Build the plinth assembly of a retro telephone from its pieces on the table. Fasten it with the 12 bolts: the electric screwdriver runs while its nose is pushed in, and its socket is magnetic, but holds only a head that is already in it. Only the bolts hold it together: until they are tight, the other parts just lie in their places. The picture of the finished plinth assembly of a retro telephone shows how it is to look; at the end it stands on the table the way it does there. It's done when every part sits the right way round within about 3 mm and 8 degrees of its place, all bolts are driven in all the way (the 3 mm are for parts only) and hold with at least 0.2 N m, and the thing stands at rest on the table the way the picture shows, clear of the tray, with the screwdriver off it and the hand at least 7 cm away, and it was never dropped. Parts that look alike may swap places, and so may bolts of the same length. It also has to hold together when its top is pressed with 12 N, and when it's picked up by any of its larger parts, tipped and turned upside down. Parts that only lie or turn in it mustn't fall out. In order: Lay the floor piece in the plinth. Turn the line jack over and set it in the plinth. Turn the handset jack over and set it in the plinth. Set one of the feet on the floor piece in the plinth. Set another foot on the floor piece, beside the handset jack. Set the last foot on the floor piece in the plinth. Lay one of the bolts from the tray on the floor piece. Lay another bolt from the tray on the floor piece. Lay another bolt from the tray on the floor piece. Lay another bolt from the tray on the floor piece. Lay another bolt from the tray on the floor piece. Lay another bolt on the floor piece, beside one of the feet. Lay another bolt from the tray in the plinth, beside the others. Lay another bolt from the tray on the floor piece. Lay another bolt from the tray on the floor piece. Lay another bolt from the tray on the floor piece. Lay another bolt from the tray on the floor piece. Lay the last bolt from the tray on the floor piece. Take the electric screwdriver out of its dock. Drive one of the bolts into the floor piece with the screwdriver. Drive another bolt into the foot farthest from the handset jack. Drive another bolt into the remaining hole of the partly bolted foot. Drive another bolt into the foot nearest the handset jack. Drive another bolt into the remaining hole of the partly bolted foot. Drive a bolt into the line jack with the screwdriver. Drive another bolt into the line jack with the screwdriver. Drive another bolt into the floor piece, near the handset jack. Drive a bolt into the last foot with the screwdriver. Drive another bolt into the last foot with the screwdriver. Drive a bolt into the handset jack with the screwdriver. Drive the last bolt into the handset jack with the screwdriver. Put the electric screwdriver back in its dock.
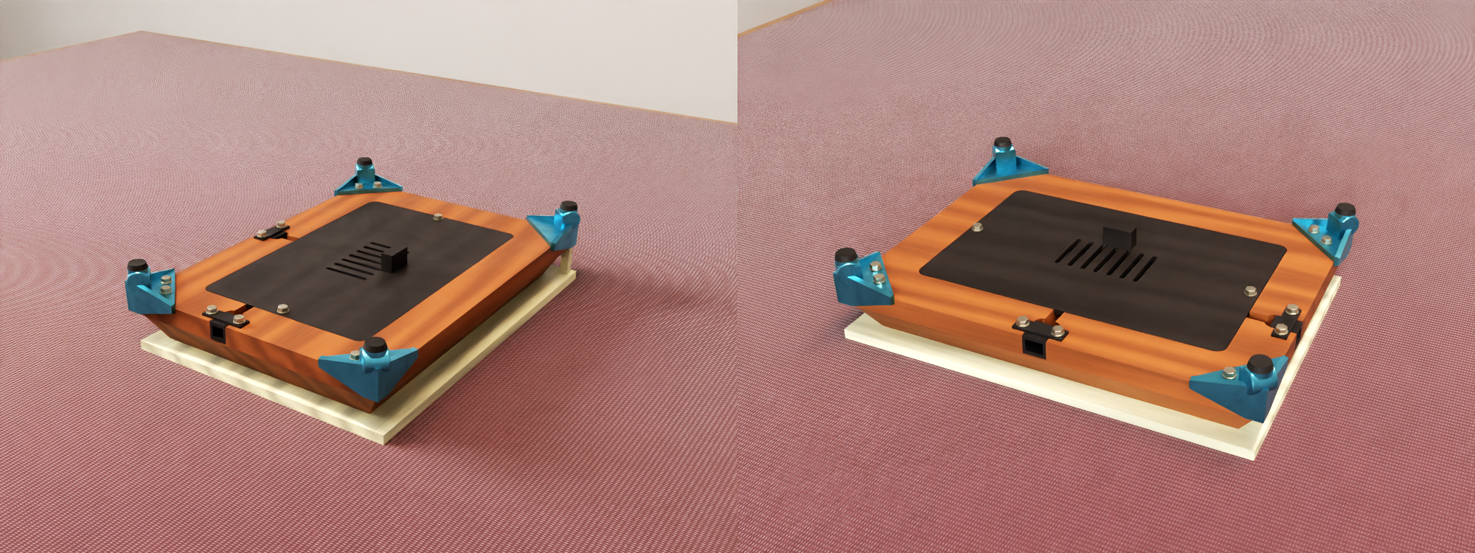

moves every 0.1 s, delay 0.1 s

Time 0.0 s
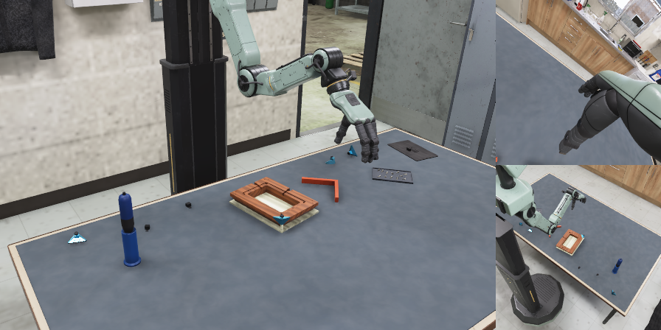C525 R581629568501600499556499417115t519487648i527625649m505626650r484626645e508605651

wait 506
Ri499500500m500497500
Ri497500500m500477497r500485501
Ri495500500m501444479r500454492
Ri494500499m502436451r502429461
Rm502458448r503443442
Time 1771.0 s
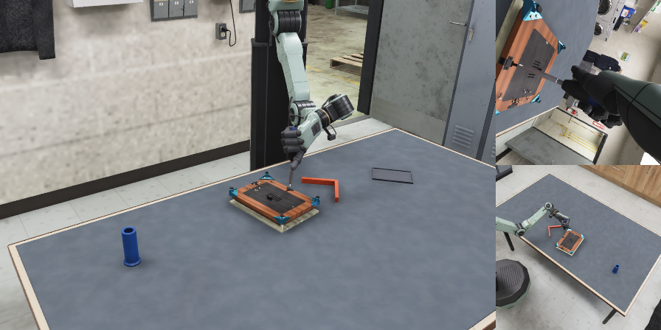C525 R526649612407534513488507401000t580615594i528539589m507536573r485535564e559656709

hold
hold
hold
hold
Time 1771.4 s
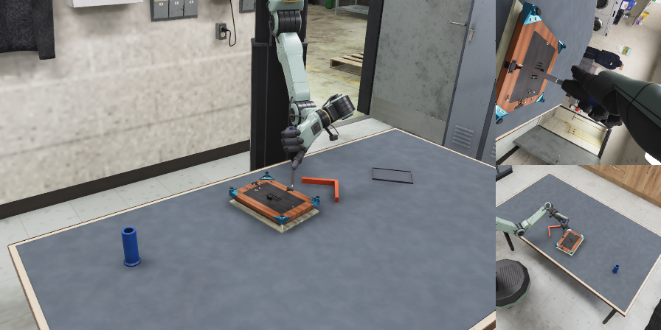C525 R527650613408536516485504401000t580615594i528539589m507536573r485535564e559656710

hold
hold
hold
hold
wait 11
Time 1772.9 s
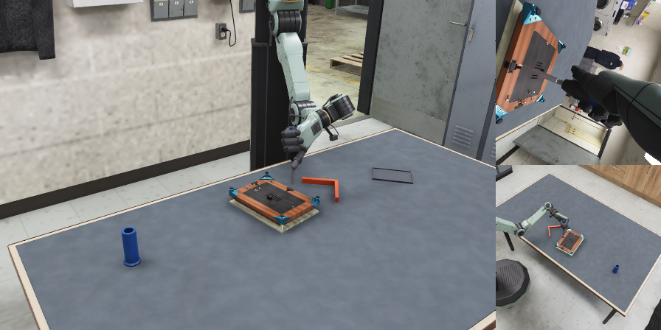C525 R527650613408536516485505401000t580615594i528539589m507536573r485535564e559656710

hold
hold
hold
hold
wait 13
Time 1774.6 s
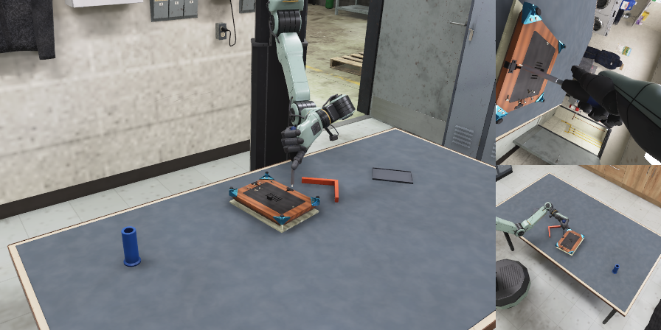C525 R527650613408536516485505401000t580615594i528539589m507536573r485535564e559656710

hold
hold
hold
hold
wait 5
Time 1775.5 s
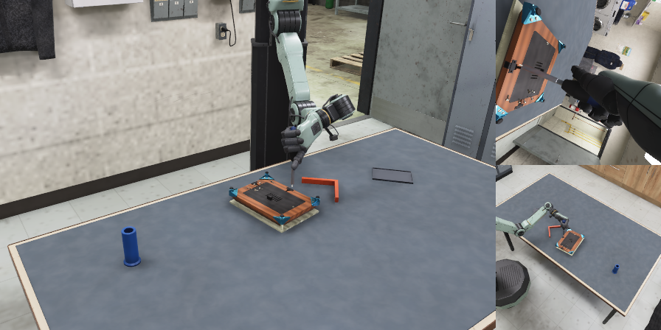C525 R527650613408536516485505401000t580615594i528539589m507536573r485535564e559656710

hold
hold
hold
hold
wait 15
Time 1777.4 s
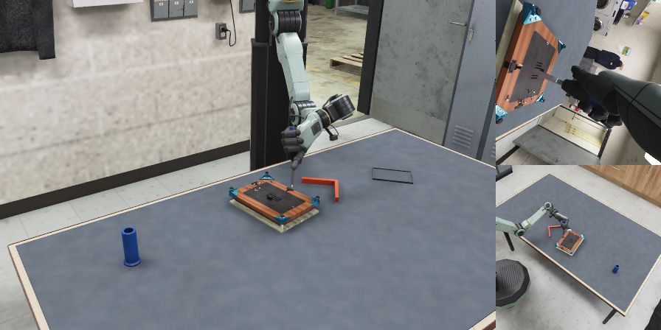C525 R527650613408536516485505401000t580615594i528539589m507536573r485535564e559656710

hold
hold
hold
hold
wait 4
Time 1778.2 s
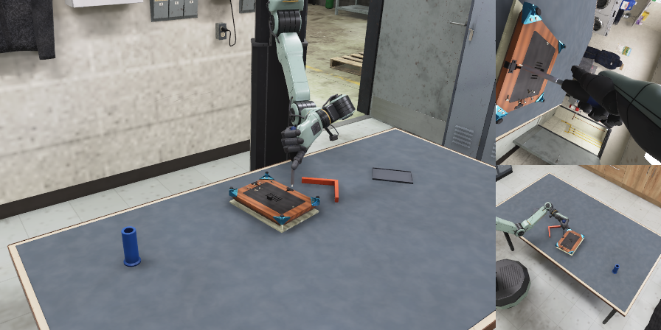C525 R527650613408536516485505401000t580615594i528539589m507536573r485535564e559656710

hold
hold
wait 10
R500500500
R501505500
